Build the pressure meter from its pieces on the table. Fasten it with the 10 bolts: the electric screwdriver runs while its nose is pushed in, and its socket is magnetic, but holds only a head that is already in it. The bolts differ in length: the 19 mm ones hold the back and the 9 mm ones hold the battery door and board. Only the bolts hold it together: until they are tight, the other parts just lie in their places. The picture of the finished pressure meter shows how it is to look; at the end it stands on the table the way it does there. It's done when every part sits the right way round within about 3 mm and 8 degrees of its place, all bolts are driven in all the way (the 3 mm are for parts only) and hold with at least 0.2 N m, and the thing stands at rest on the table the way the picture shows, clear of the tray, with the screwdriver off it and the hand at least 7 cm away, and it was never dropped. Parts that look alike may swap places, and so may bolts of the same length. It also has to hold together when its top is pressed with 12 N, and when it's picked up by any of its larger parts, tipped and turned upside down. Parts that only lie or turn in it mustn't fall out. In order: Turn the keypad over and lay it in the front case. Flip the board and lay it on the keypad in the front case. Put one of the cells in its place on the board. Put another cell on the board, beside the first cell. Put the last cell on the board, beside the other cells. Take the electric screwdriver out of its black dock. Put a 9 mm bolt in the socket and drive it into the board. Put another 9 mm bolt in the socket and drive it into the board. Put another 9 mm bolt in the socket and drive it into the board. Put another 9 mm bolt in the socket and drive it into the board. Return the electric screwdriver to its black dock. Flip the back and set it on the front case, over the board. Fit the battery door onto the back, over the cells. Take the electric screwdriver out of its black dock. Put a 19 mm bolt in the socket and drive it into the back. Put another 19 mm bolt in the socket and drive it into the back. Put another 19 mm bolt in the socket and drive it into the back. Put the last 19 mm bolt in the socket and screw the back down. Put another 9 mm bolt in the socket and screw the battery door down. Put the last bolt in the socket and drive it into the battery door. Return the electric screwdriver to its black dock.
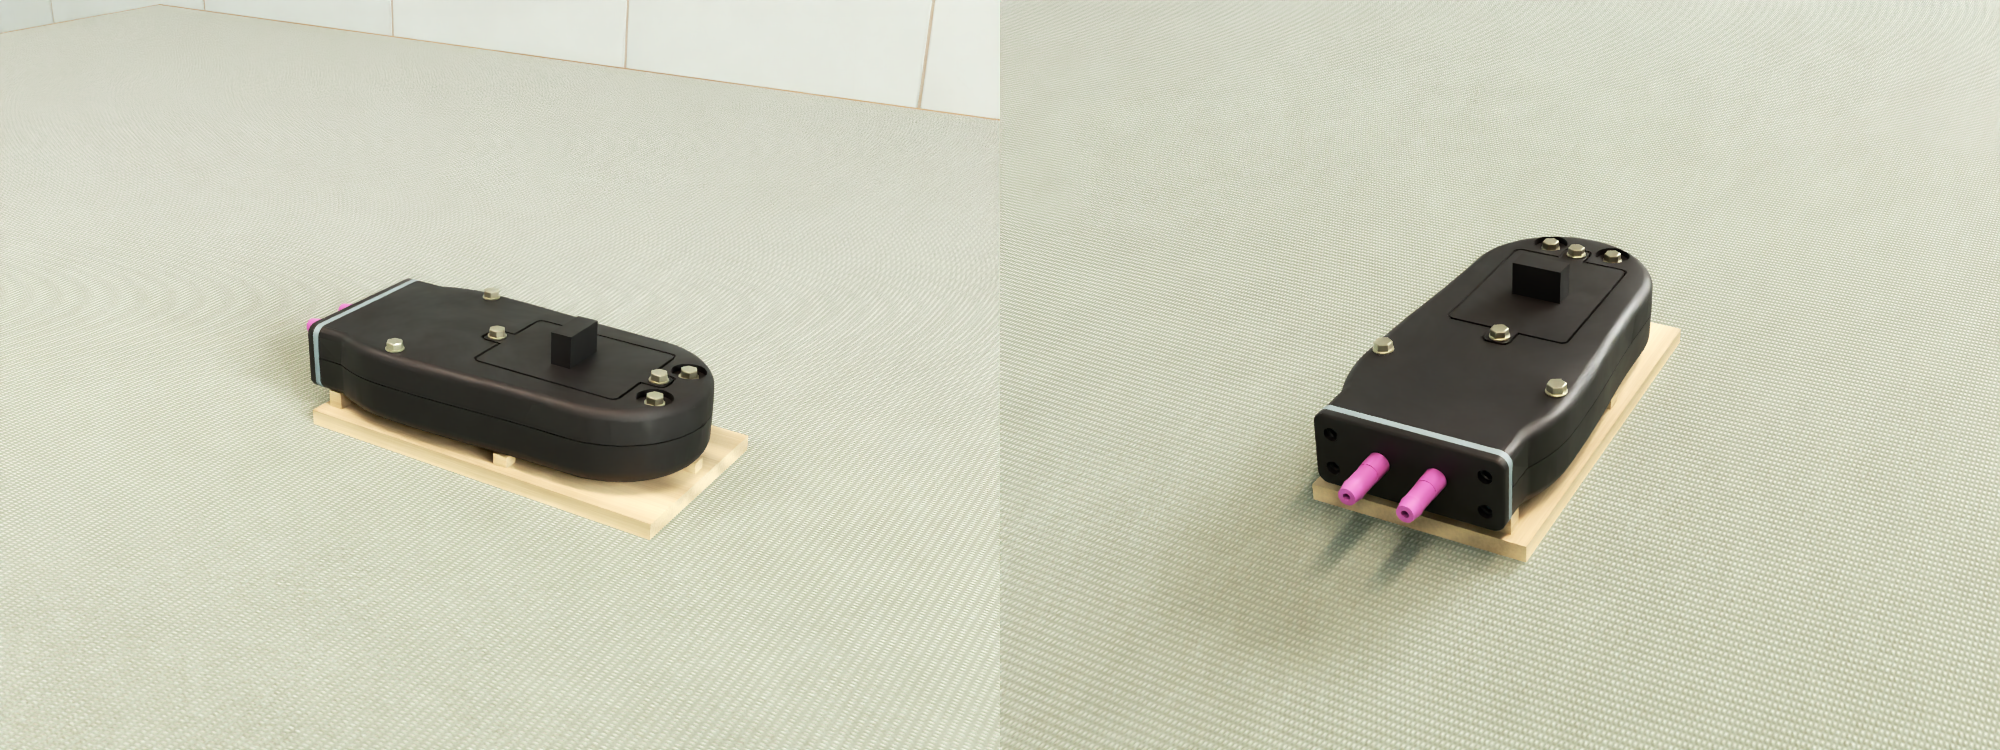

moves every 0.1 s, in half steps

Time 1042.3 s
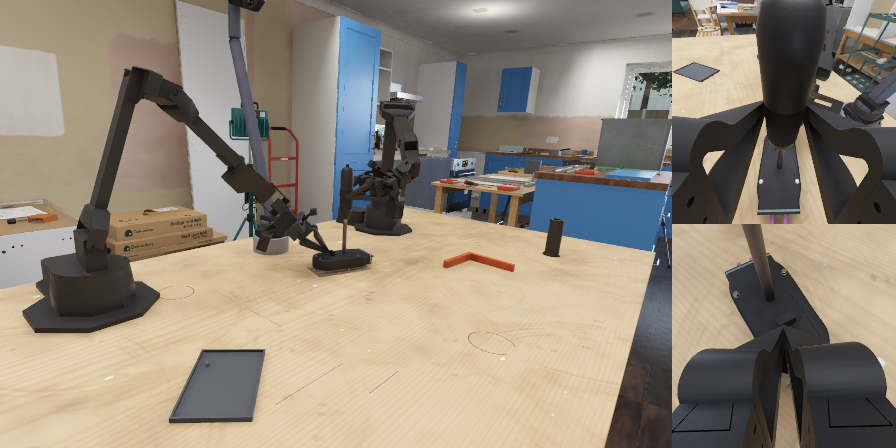C514 R504577480571570499498501400000 L513540485416533457454499589032

hold
hold
R493516495
R493518495
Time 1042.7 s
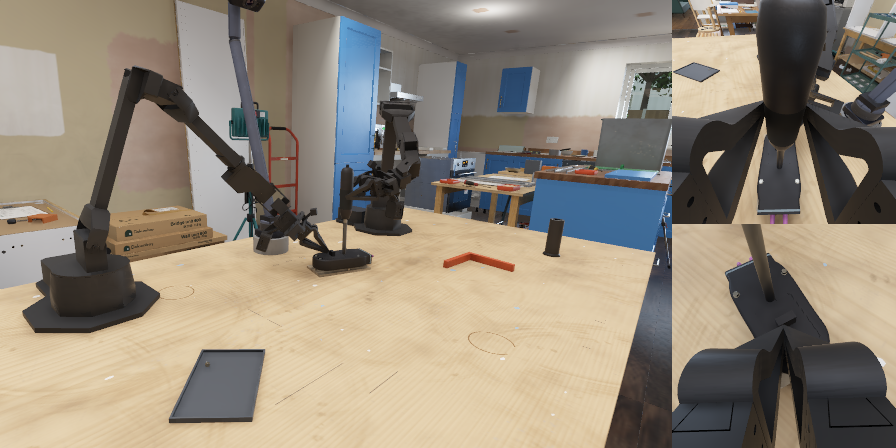C514 R504577480571570499498501400000 L513540485416533457454499589032

R492520494498502504500
R492522494
hold
hold
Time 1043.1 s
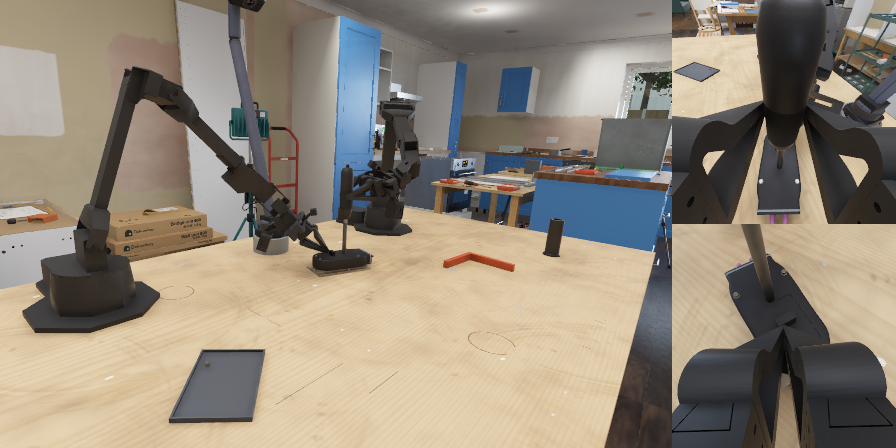C514 R504577480572570499498501400000 L513540485416533457454499589032

hold
hold
hold
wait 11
L502538509506504492500
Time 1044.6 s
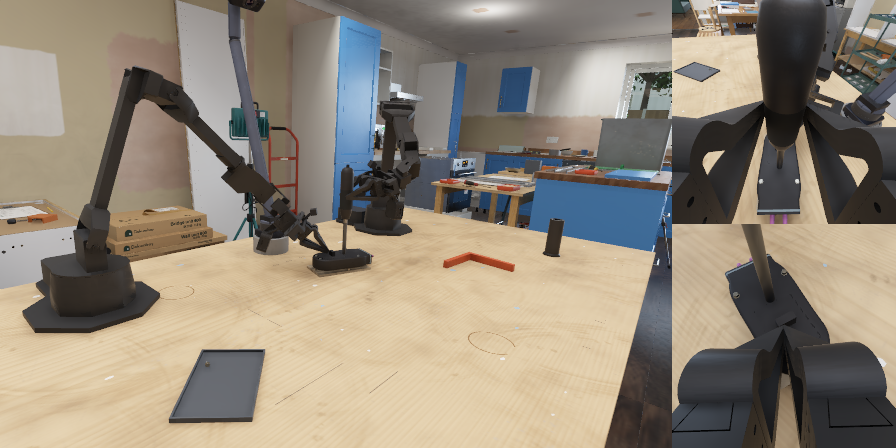C514 R504577480572570499498501400000 L513540485416533457454499589032

L500508506500504494500
L500484503496504496500
L499464501492502497500
L497444500490502501500
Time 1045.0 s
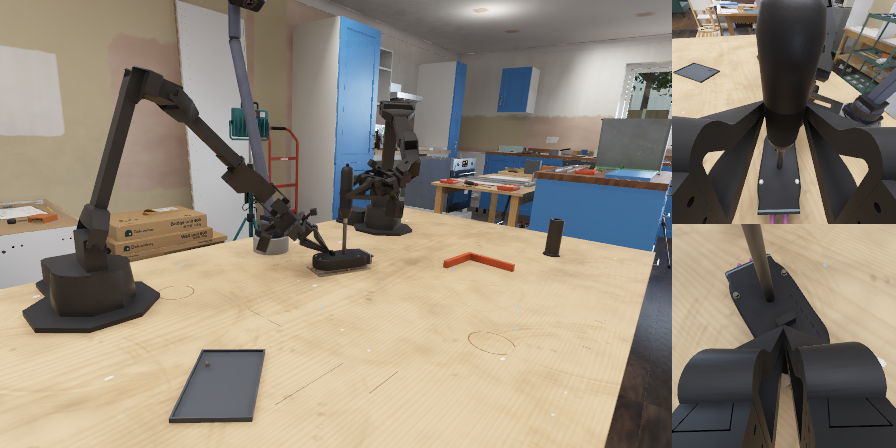C514 R504577480572570499498501400000 L513539485416533457454499589032

L497426500489500502500
L497414500487500504500
L497402500
L497398503
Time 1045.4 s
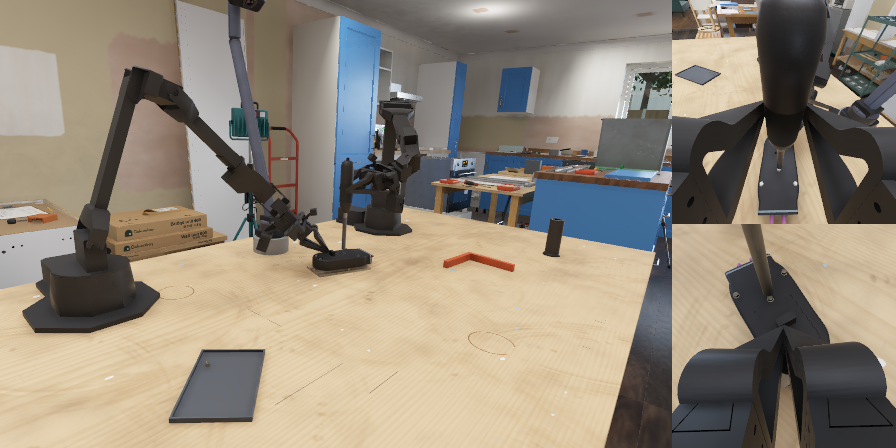C514 R504577480572570499498501400000 L513536484416533457454498589032

L497412503
R495510497501502504500 L497426503
R500482503503502500500 L497436503
R498458504506502497500
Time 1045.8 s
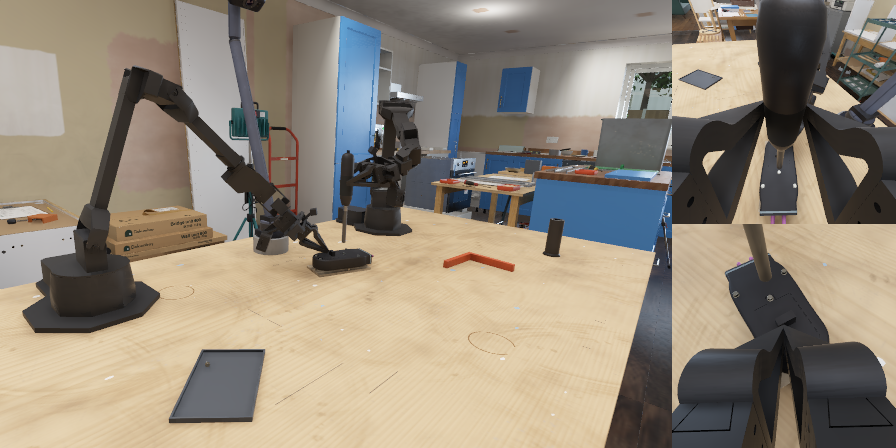C514 R504577480571570499498500400000 L513532484416533457454499589032

R490446504
R483434505
R477428504506500492500
R479434497505500493514
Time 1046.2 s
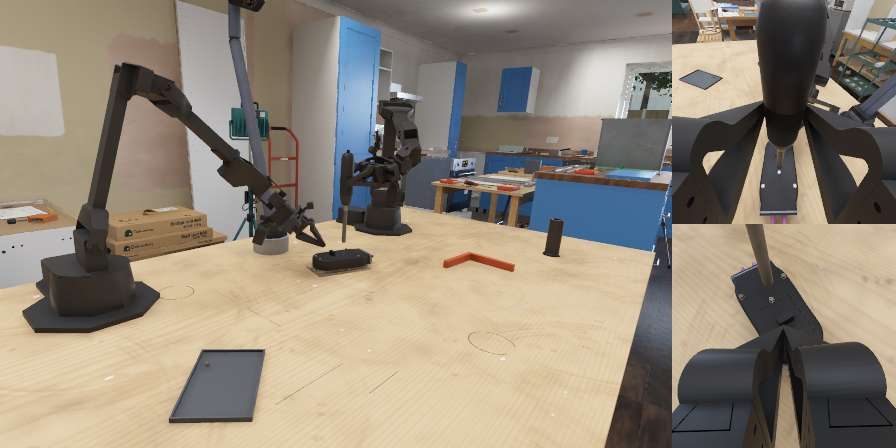C514 R501572480571571499497501400000 L513532484416533457454499589032

R491446484505504493509 L497446503
R506454465503510495500
R522456440502518496500
R533456414499526499500 L496450498489500502500
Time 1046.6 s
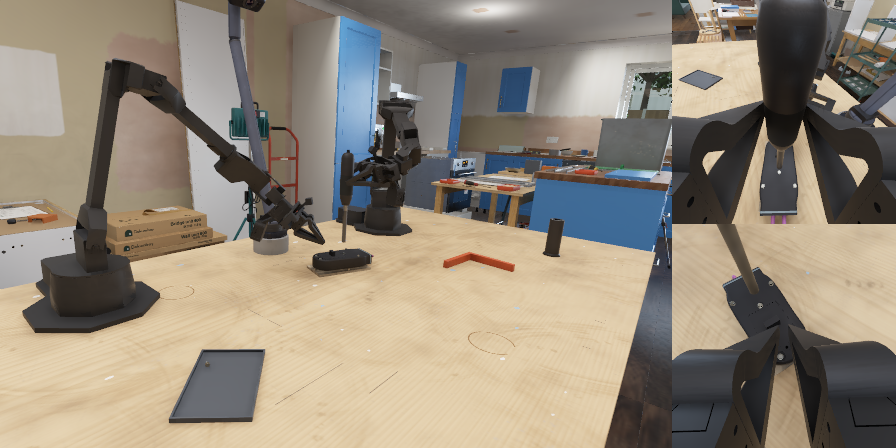C514 R501570475570571495492500400008 L513531484416533457454499589032

R537456392499534501500 L492456485493498501500
R537454376500538503500 L485456471496496501500
R534452367501540504500 L473446455497494500500
R526452364500540506500 L461436438497492500500
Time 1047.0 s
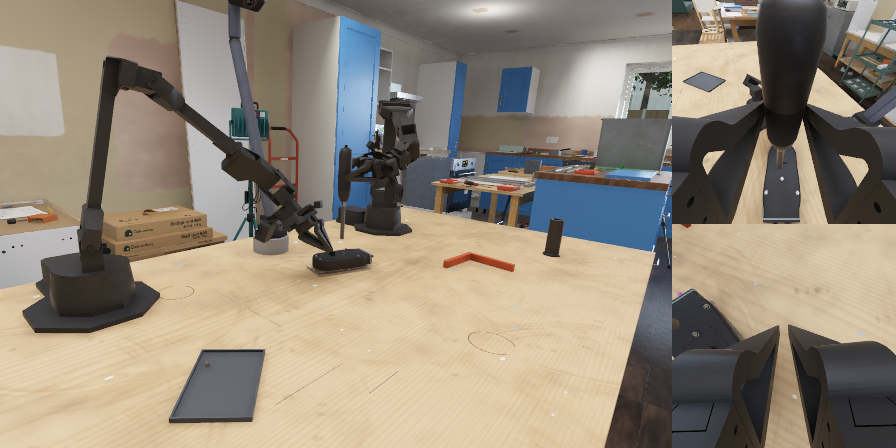C514 R505569455563575479474495404008 L511528480417534456452498588032

R516454365501540507500 L448420423499490501500
R507456370502540509500 L435406416498486504500
R500458374505538509500 L424398412498484507500
R493460378505536509500 L418398415497484508500
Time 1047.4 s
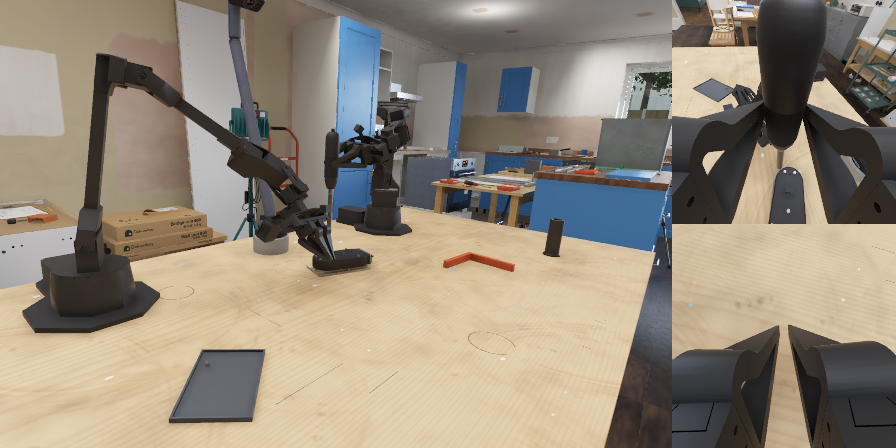C514 R505568435550580466456490411008 L502518468420534450446494584032

R485460382507536510500 L417404422497484511500
R481460386507534510500 L423416435495486512500
R476462392509534510500 L433434450495488512500
R472464396512534511500 L450450465494492511500
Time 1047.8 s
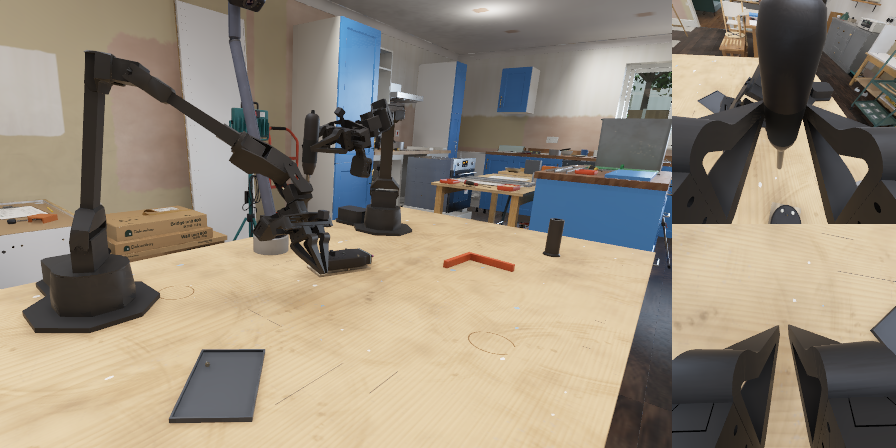C514 R501568418535585461442487420008 L491510458422531445440490579032

R466464399512534511500 L467464478494494508500
R460468401516532512500 L482470489
R455474401519534515500
R445486402523534520500 L497464500
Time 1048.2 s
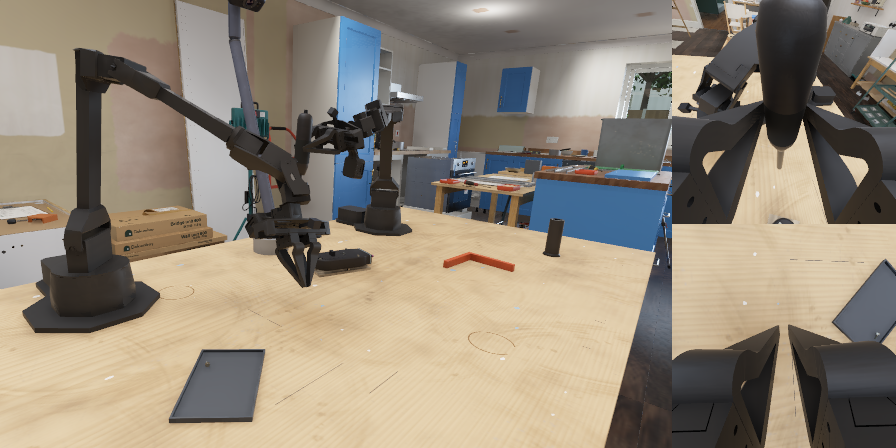C514 R494568405520590462432485428008 L488511456423530444439489578032

R434502406527536524500 L500456506491500505500
R426512411532536527500 L501452510
R422516419537536526500
R423518429543536524500 L501452510
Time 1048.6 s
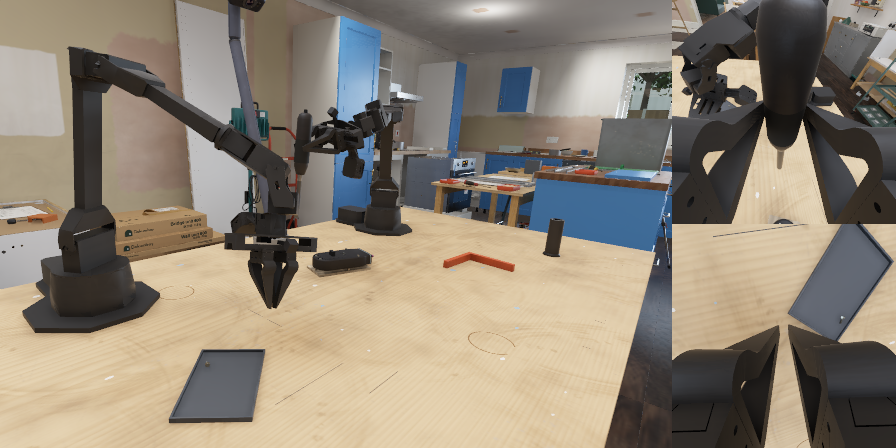C514 R481571390496597478422483440008 L488511456423530444439490578032

R426514438546534518500
R431508447549532513500
R436500452551530506500
R444500461549530501500
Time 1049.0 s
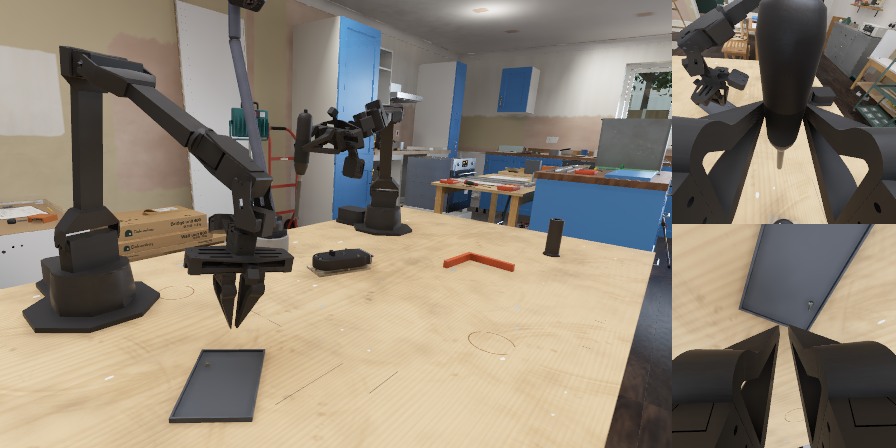C514 R469574382486599506414491450008 L488511456423530444439490578032

R451504469546526497500
R462512478537522496500
R475520484527516494500
R484524491517512495500
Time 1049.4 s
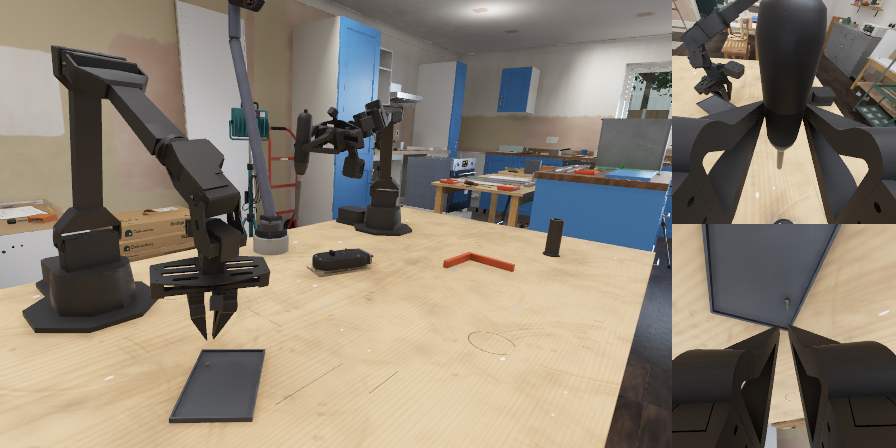C514 R463576378489596526409501459008 L488511456423530444439490578032

R489524497
R497518497
R503504497500500497500
R504496496497500497500
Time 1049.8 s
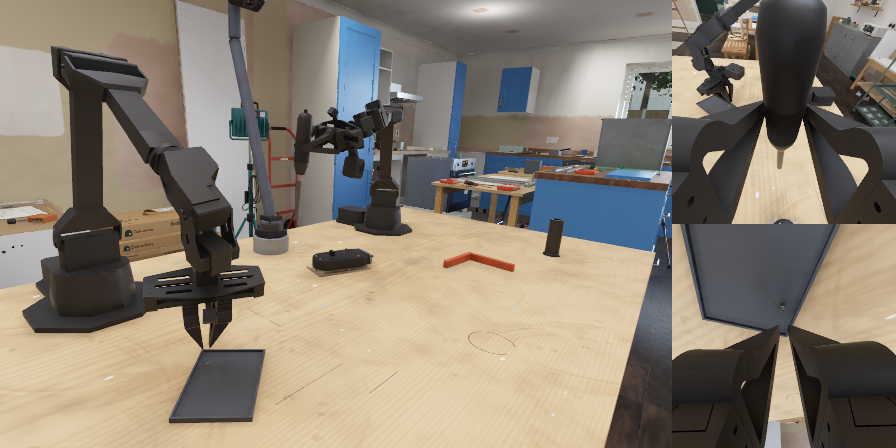C514 R462579378490595529408503460008 L488511456423530444439490578032

R504492496
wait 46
R503496497497500497505
R501502499
R502510496496500498500
R502516493493500498497
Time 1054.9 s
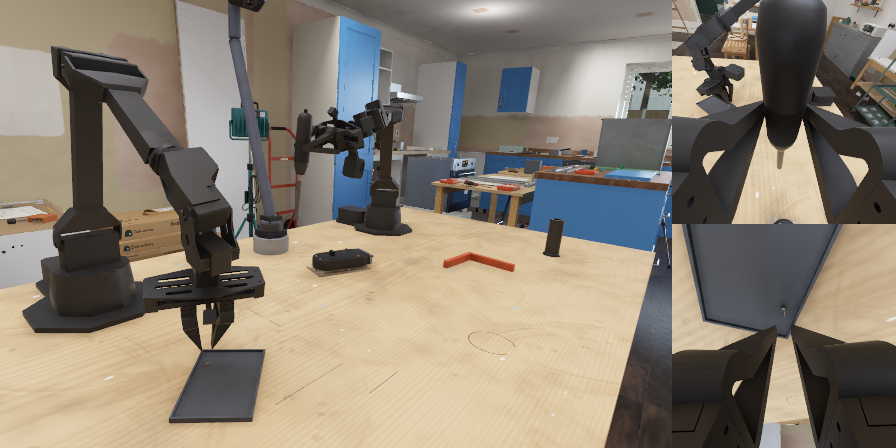C514 R462579378491596528408503460013 L488510456423530444439490579032

R503520492493500498500
R505524490492500497500
R503524492493500498500
R503522495
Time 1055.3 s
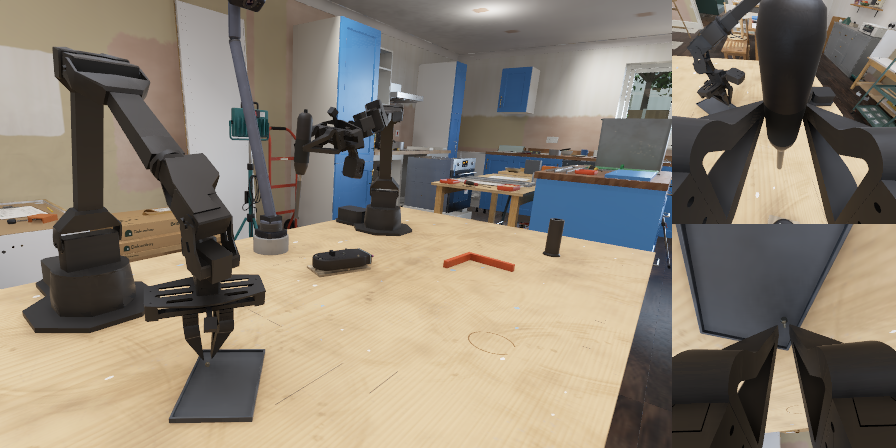C514 R463582376492597524408503460010 L488510456423530444439490579032

R502516496
R501512499497500500500
hold
R499504501
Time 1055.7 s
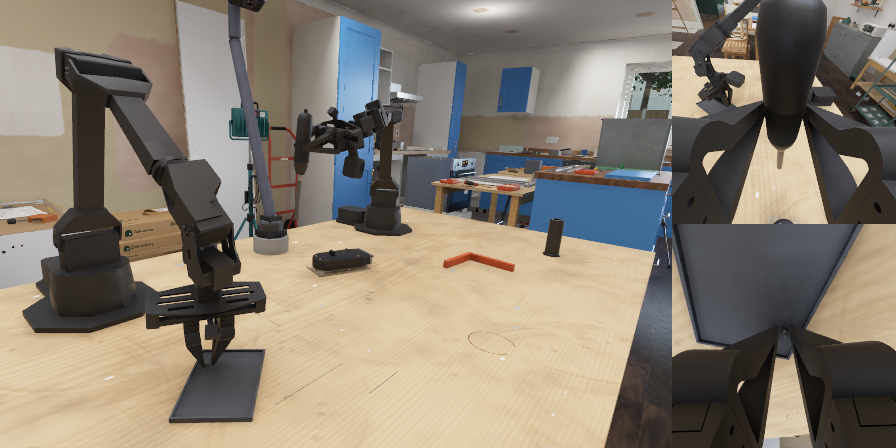C514 R463585376492597523408502460010 L488510456423530444439490579032

hold
hold
R499500501500500500497
hold
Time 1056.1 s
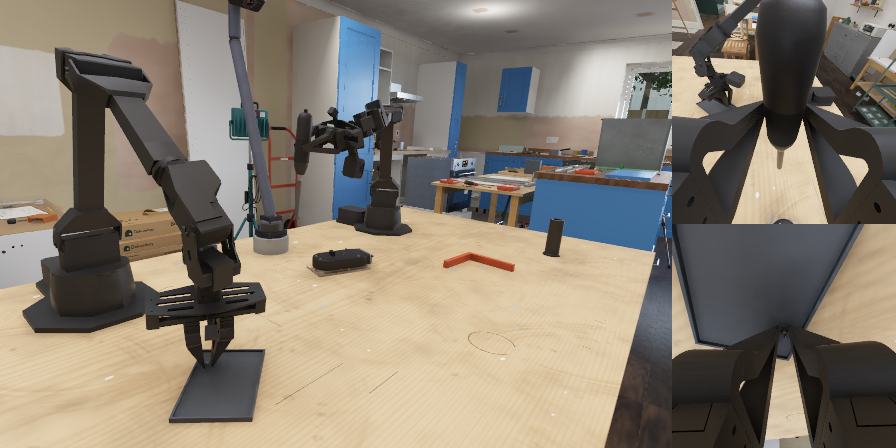C514 R463585375492597522408502460007 L488510456423530444439490579032

hold
hold
R501500501
R506496497499500499497
R513494494
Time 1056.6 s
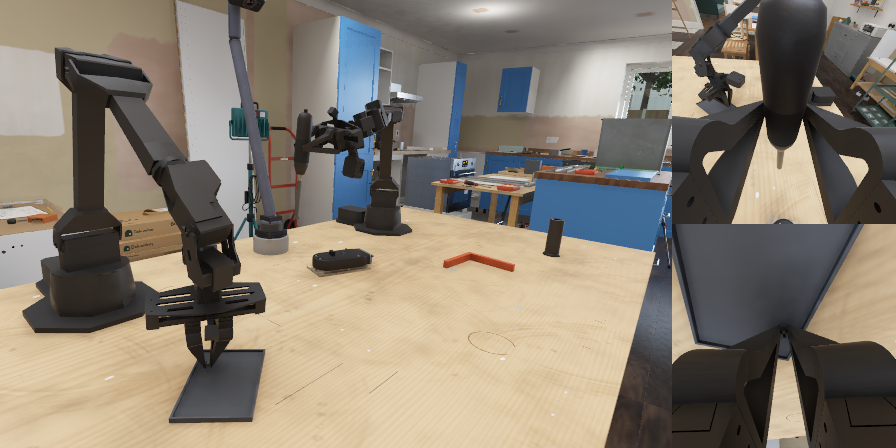C514 R463585375492597522408502460006 L488510456423530444439490579032

R518492490
R522492488
R522492488497500497500
R520492490
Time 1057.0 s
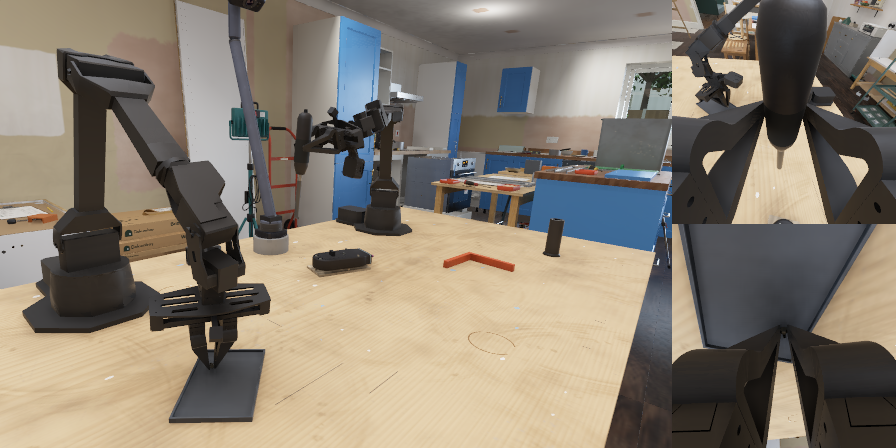C514 R465585375492597522408502460006 L488510456423530444439490579032

hold
hold
hold
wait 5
R509492495499500499506
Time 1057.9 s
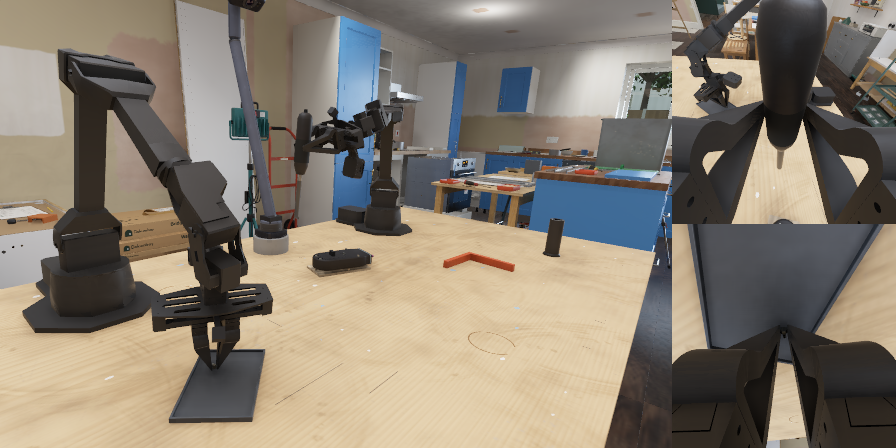C514 R466585374493597522408502460006 L488510456423530444439490579032

hold
hold
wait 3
R509488495
R512474495497500494500
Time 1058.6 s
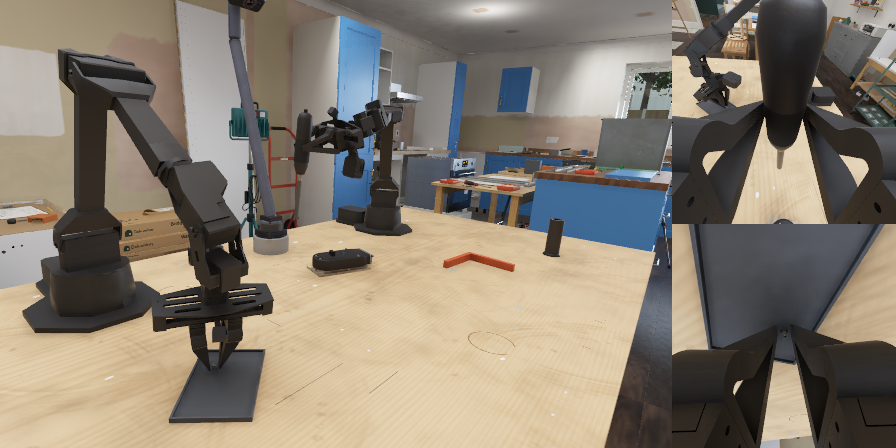C514 R466585374492597522408502460012 L488510456423530444439490579032

R511464498496500493500
R505458503496502493500
R502454509496502493500
R501454513
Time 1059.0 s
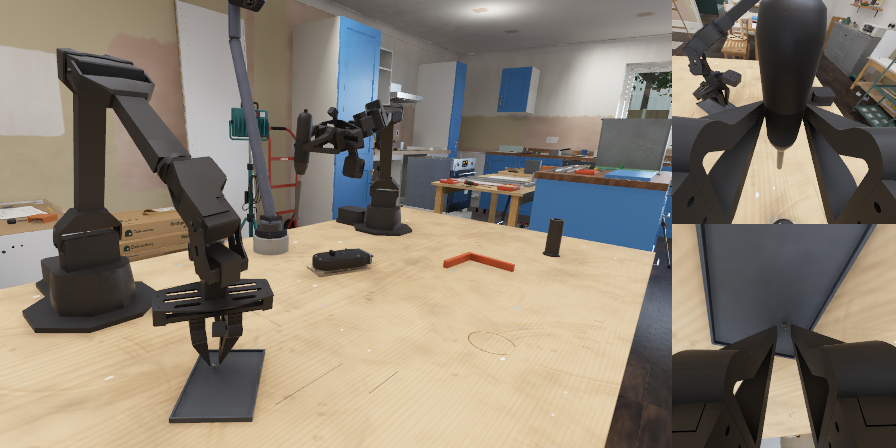C514 R466582375493597522408502460012 L488510456423530444439490579032

R498460515
hold
hold
hold
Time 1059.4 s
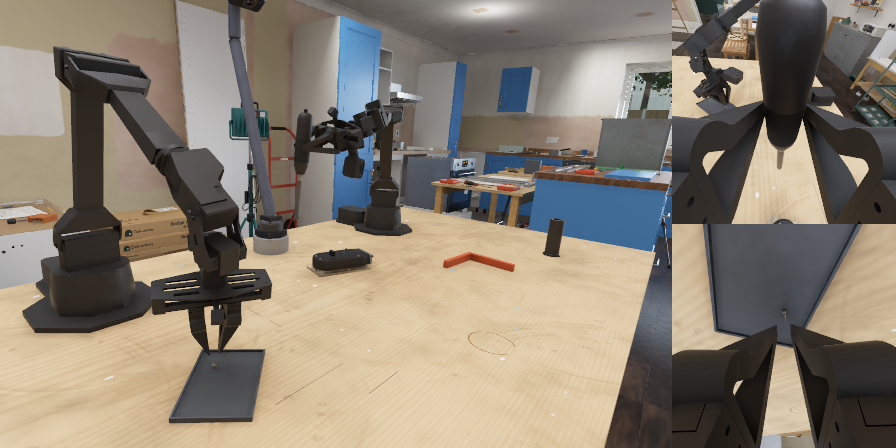C514 R465580376493597522408503461012 L488510456423530444439490579032

hold
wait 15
R503480500497500497497
R501488499
R501498499499502499500
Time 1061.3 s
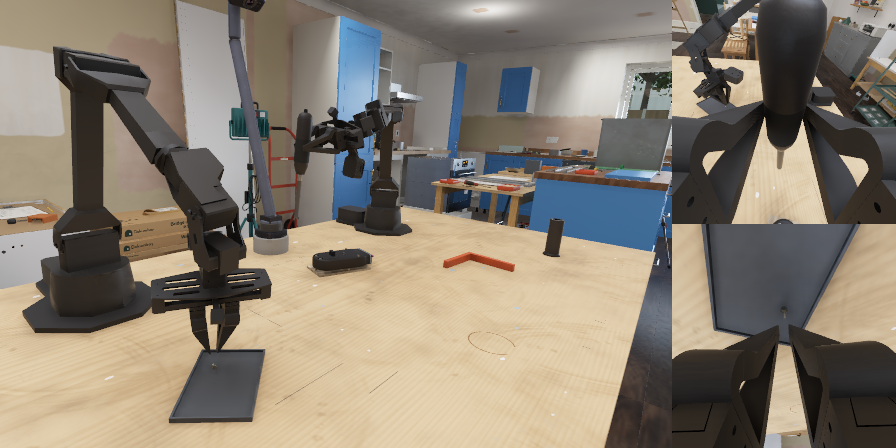C514 R465580377493597523408502461009 L488510456423530444439490579032

R500508497500504500500
R499516496500508500500
R499522496
R499524496500508500500
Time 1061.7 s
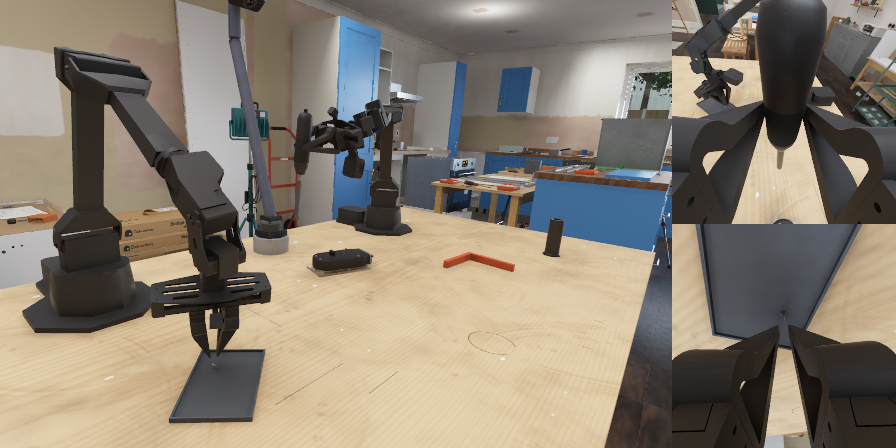C514 R465582376493597523407502463008 L488510456423530444439490579032

R500522497500508500500
R501518499
R500514500
R500510500
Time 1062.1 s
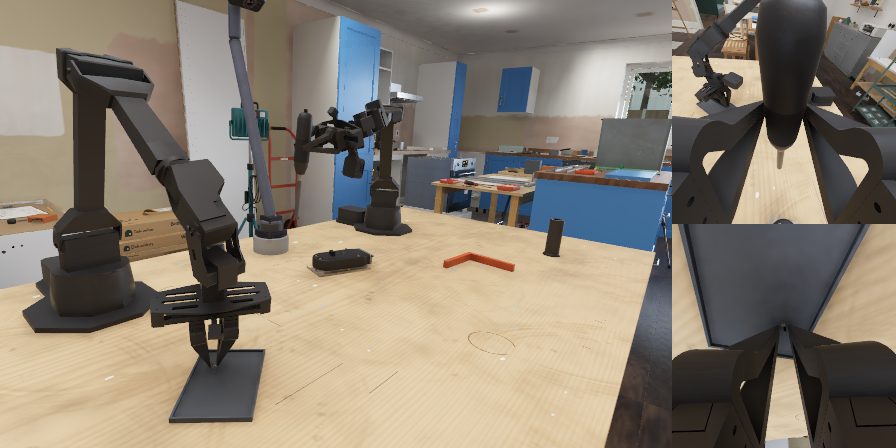C514 R465585376494597523406502465008 L488510456423530444439490579032

hold
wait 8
R501496499499500499500
R506484495496500496492
R506480495
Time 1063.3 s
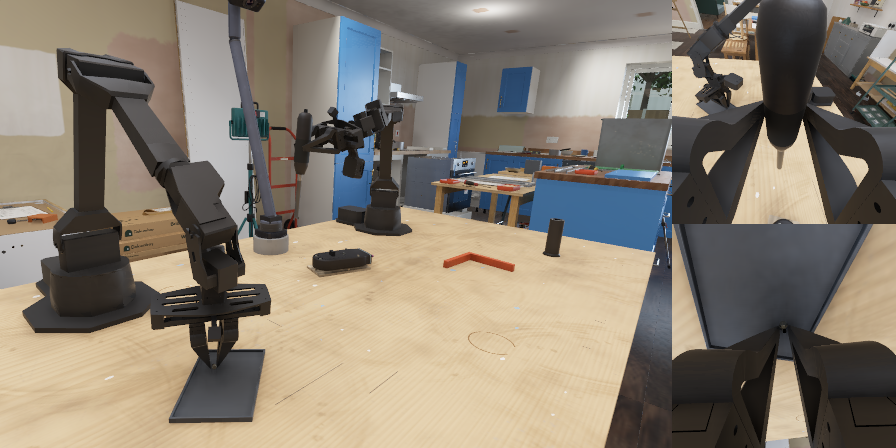C514 R465585376494597523406502466004 L488510456423530444439490579032

hold
hold
hold
R507480493
hold
R507480493495500494500
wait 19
R509474492
R510464491
